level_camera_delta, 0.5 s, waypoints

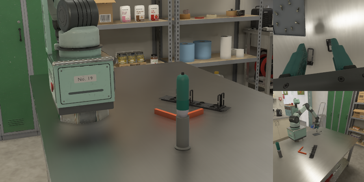R -360 351 1797, 5 100 -5, -96 4 -28, 50. Camera 449, -1 26 97, 100 3 0

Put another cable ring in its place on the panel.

R464507522506505507500
